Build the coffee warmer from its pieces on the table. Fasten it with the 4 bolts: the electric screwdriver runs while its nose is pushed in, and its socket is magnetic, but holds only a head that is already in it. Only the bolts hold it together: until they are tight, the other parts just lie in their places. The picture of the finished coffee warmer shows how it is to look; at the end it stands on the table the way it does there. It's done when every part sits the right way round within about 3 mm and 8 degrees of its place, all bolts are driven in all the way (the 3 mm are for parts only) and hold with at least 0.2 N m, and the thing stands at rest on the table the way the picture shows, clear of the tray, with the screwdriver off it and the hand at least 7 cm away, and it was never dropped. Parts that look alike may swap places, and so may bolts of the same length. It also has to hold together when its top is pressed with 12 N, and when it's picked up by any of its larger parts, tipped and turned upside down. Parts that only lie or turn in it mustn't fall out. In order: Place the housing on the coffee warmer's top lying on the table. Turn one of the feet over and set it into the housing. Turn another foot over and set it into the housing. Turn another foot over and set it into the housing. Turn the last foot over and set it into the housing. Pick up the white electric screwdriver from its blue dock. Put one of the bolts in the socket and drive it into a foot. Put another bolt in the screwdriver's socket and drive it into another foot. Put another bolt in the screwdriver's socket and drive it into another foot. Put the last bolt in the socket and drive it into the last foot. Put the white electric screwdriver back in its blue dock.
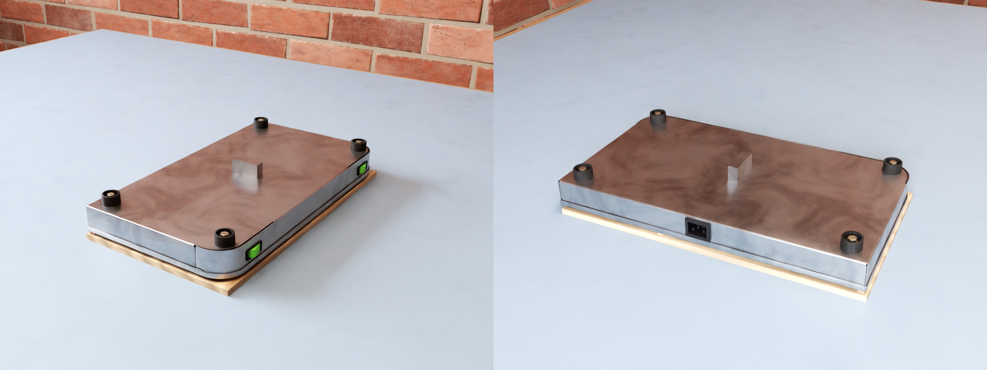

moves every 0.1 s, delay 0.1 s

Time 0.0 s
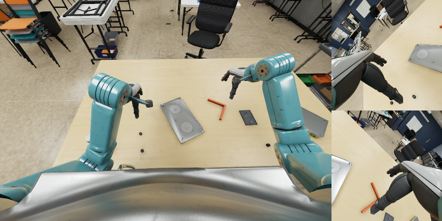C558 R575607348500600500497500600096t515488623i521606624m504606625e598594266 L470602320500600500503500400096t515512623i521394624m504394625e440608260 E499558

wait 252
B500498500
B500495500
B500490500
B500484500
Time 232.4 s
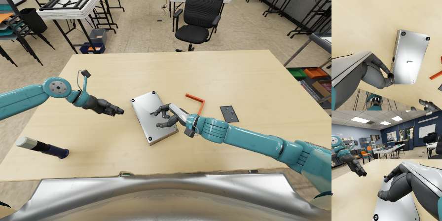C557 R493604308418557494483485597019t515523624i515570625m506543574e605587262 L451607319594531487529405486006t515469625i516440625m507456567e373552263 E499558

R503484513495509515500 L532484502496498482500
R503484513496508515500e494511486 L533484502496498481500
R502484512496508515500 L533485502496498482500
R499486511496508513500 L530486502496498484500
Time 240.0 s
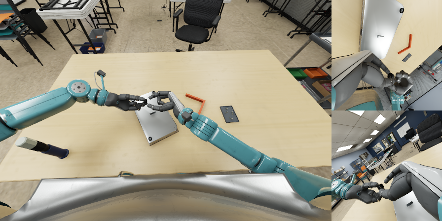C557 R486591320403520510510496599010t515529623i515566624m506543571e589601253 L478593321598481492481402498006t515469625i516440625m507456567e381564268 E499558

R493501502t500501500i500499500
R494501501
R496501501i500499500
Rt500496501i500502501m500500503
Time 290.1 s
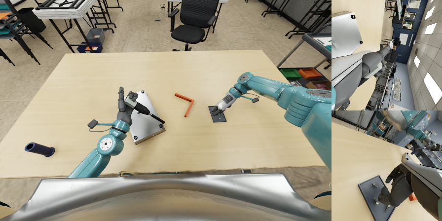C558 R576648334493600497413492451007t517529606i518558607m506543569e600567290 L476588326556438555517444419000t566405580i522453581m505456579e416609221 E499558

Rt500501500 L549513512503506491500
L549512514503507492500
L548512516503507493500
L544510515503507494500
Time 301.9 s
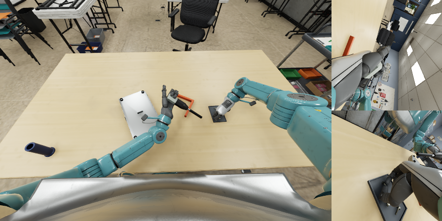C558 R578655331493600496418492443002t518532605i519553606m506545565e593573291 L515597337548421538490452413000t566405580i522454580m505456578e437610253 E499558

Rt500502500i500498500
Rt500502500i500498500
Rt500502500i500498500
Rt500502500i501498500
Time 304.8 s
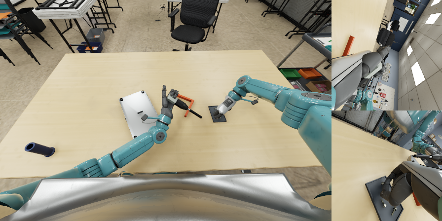C558 R578651331495600497417494445000t518537606i519549608m507545564e600569289 L515597337548421538490452413000t566405580i522454580m505456578e437610253 E499558

R499487499502508497500
R498486499502510496500
R498485499503511496500
R497487499503513495500
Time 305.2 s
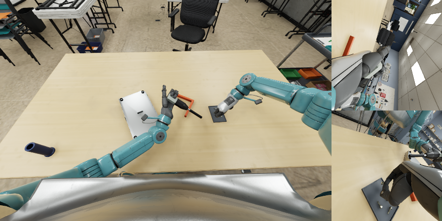C558 R578646330500600500411500455000t518537606i519549608m507545563e609564285 L515597337548421538490452413000t566405580i522454580m505456578e437610253 E499558

R497488499503514495500
R496489497504515496500e517485487
R495490496505515496500 Lm500500494
R494490496505515496500i502490493
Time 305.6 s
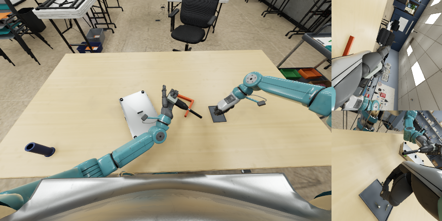C558 R577641330508600504404509474000t518537606i519549608m507545563e617558280 L515597337548421538490452413000t566405580i522454580m505456578e437610253 E499558

R494491496504516497500
R493493496504516498500 Li500501495
R492494496504516499500
R491495496504515500500
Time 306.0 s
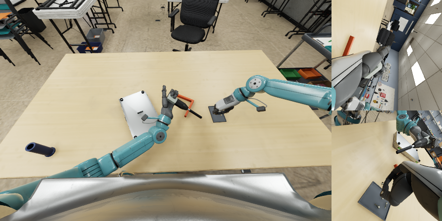C557 R573634332514599508401515495000t518537606i520549608m507545563e622551279 L513594339547421539491452413000t566405580i522454580m505457577e437607255 E499558

R491497496504515501500 Li500501494
R491499496503516502500
R491500496503516502500
R490502496503516503500
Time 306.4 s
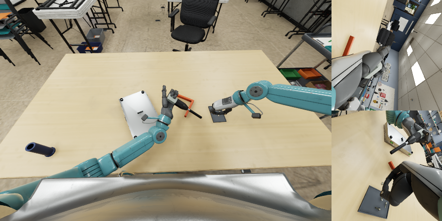C557 R569633331516598510403514519000t518537606i520549608m507545563e625549275 L513594339547421539491452413000t566405580i522454580m505457577e437607255 E499558

R490502496503516505500
R491503496502515506500e503500496
R492503497501515506500
R493503498501515507500
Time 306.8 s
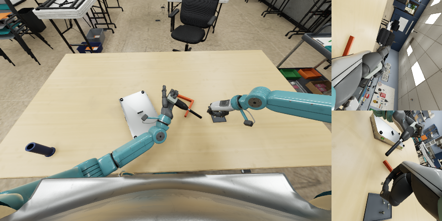C557 R565634329512599510409507540000t518537606i520549608m507545563e626549272 L513594339547421539491452413000t566405580i522454580m505457577e437607254 E499558

R494503498502515508500
R495504498502515508500
R495504498502515508500
R496504498502514508500
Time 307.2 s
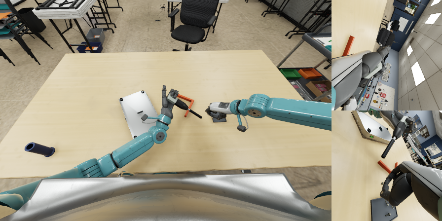C558 R563638325504599510421497561000t518537606i520549608m507545563e628555264 L515597337548421538490452413000t566405580i522454580m505457577e437610253 E499558

R497503498502514509500
R497502498502514509500i502490492
R497502498502514509500
R498501498502514509500
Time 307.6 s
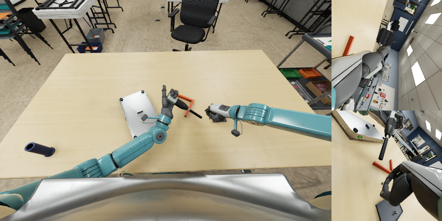C558 R561639324494599513436486575000t518537606i520549608m507545563e629560259 L515597337548421538490452413000t566405580i522454580m505457577e437610253 E499558

R499500498503514509500
R499500498503514509500
R498500498503514509500
R498499497503514509500
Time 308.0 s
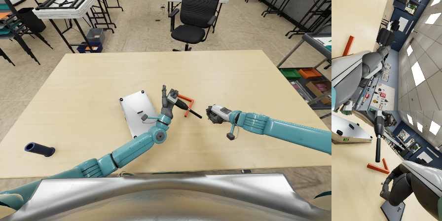C558 R560639324484597518455476586000t518537606i520549608m507545563e629566252 L515597337548421538490452413000t566405580i522454580m505457577e437610253 E499558

R498499496504514509500
R498499496504514509500
R498499496504513509500e496514484
R497498496504513509500
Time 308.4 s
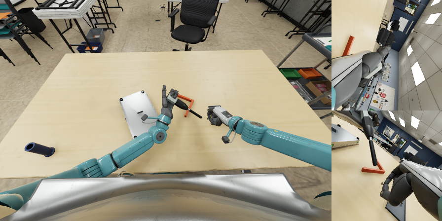C558 R559639322476593527477468592000t518537606i520549608m507545563e627573244 L515597337548421538490452413000t566405580i522454580m505457577e437610253 E499558

R498497495504514509500
R498498494504514509500
R498498494504513510500
R497498494504513510500
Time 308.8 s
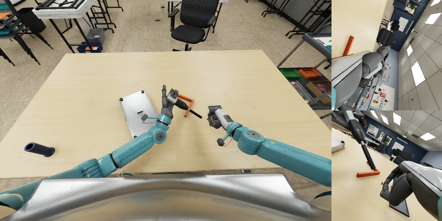C558 R558637321470588537500461592000t518537606i520549608m507545563e625579237 L515597337548421538490452413000t566405580i522454580m505457577e437610253 E499558

R497498494504513509500
R496498494504513509500
R496497494503513509500e487515485
R496497494503512509500
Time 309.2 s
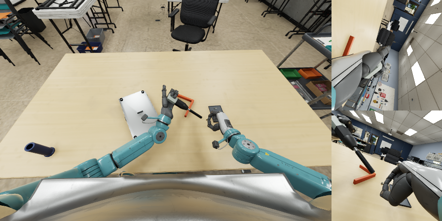C558 R557636319467581548523457588000t518537606i520549608m507545563e620586228 L515597337548421538490452413000t566405580i522454580m505457577e437610253 E499558

R495497495503511508500
R494497496503509507500
R494496497502508506500
R495496498502507505500t501508496
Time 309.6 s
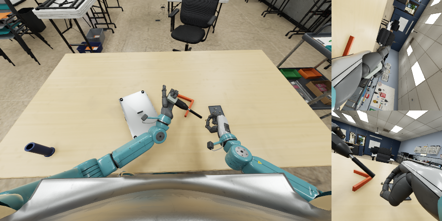C558 R555635317466575557541458581000t518537606i520549608m507545563e614592223 L515597337548421538490452413000t566405580i522454580m505457577e437610253 E499558

R495497498501505504500
R495498499501503503500
R495498501501502502500
R496498501
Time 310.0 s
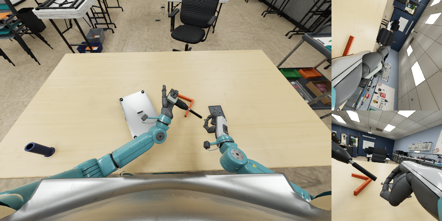C558 R553633317466572561550459576000t518537606i520549608m507545563e610595220 L515597337548421538490452413000t566405580i522454580m505457577e437610253 E499558

R497498501
hold
hold
hold
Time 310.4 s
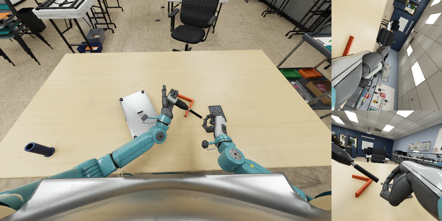C558 R552633317466571561551459576000t518537606i520549608m507545563e609596220 L515597337548421538490452413000t566405580i522454580m505457577e437610253 E499558

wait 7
R500499500
hold
hold
hold
hold
hold
R500500500498499500500
R500500500496498501500
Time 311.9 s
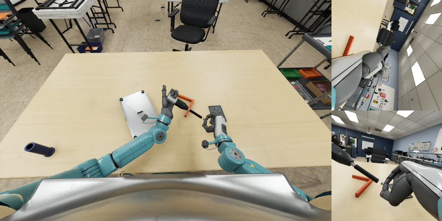C558 R551632317466571561551460576000t518537606i520549608m507545563e609596220 L515597337548421538490452413000t566405580i522454580m505457577e437610253 E499558

R500500501494497503500
R500500501491495504500
R500500502489494504500
R500500503488494505500
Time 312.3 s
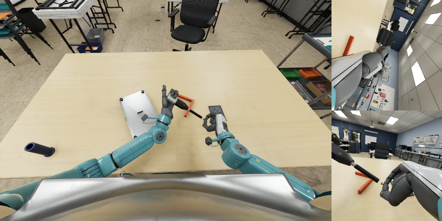C558 R551633317459576551548470582000t518537606i520549608m507545563e612594224 L515597337548421538490452413000t566405580i522454580m505457577e437610253 E499558

R499499502488494505500
R499499502488493505500e517481523
R499500502488493505500
R500501502488494504500
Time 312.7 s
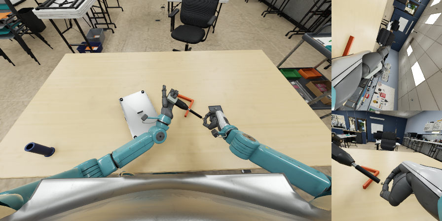C558 R550633317450580534542488590000t518537606i520549608m507545563e619587232 L515597337548421538490452413000t566405580i522454580m505457577e437610253 E499558

R500500501491495504500
R500500501494497503500
R500499500496498501500
hold
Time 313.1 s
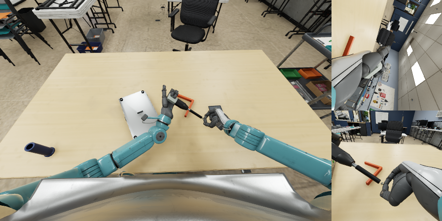C558 R550633317444580521536501593000t518537606i520549608m507545563e623582238 L515597337548421538490452413000t566405580i522454580m505457577e437610253 E499558

R500500500500500500500
hold
hold
hold
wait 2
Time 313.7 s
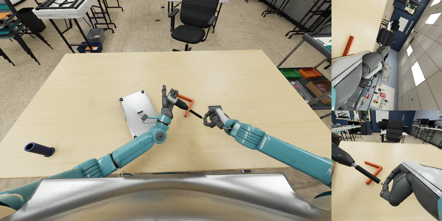C558 R550633317444580520536502593000t518537606i520549608m507545563e623581238 L515597337548421538490452413000t566405580i522454580m505457577e437610253 E499558

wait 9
R499500500
R498500500
R498500501
R498500501
R499499500
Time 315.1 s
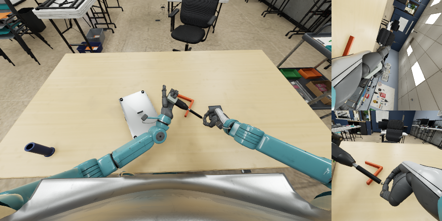C558 R549633318444580520536501593000t518537606i520549608m507545563e623582238 L515597337548421538490452413000t566405580i522454580m505457577e437610253 E499558

R499499500
R499499501
hold
R499499501499499501500
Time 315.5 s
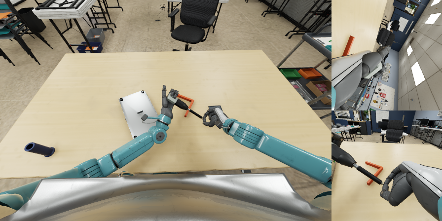C558 R549632318444580520536501593000t518537606i520549608m507545563e623582239 L515597337548421538490452413000t566405580i522454580m505457577e437610253 E499558

R499500500497498501500
R499500500495497502500
R499499501493496503500
R499499501492496503500
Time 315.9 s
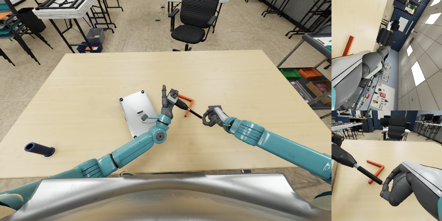C558 R548632318442580514533507594000t518537606i520549608m507545563e623581241 L515597337548421538490452413000t566405580i522454580m505457577e437610253 E499558

R501501501491496503500
R501500500491495503500
R501500500491495503500
R501500501491496503500
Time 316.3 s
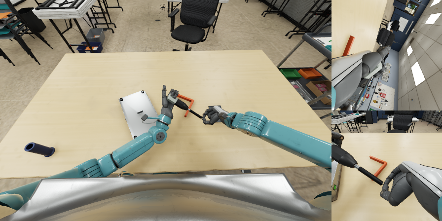C558 R548632318437578500526521594000t518537606i520549608m507545563e625577245 L515597337548421538489451413000t566405580i522454580m505457577e437610253 E499558

R500501501491496504500
R500500501491495504500
R500500501491495503500
R500501501492495503500
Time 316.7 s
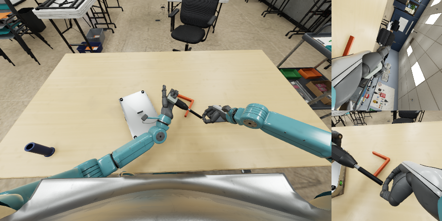C558 R548632318434574486518534592000t518537606i520549608m507545563e626574250 L515597337548421538490451413000t566405580i522454580m505457577e437610253 E499558

R500501500492495503500
R500501500491496504500t500507497
R500501500491496504500t500505498i502493494m500500501
R500500500491495503500i502492494
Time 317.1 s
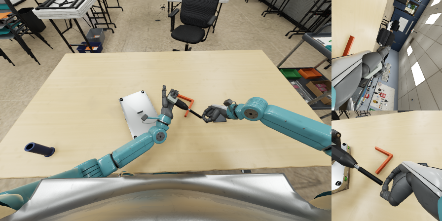C558 R548633317431567473510546588000t519537606i520549608m507545563e625573254 L515597337548421538490451413000t566405580i522454580m505457577e437610253 E499558

R500500501491495503500t500506497m500500502 Lm501500494
R500501501491495503500i502491493
R500501501491496503500t500507497
R500500500492496503500t500508496i502490492m500500499 Lm500500494
